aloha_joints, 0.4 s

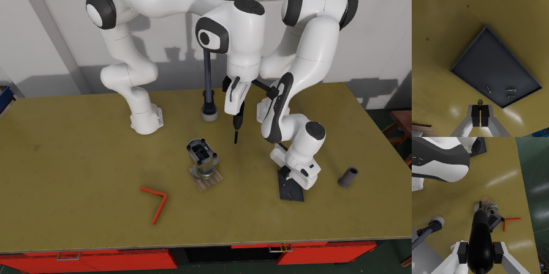R joints 14 4 39 100 -3 78 -13, 423 93 430, 0 -1 -100, 91 -40 0, 33. L joints -2 13 9 153 20 14 -68, 467 312 63, 0 -12 -99, 83 56 -7, 2. Camera 969 -6 884, -67 -2 -74, 2 100 -4
[-0.038, 0.229, 0.165, 2.669, 0.356, 0.249, -1.194, 0.02, 0.249, 0.076, 0.672, 1.738, -0.046, 1.355, -0.224, 0.41]

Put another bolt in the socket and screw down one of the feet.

[-0.116, 0.107, 0.282, 2.671, 0.748, 0.431, -1.077, 0.00, 0.255, 0.075, 0.666, 1.739, -0.047, 1.352, -0.086, 0.01]
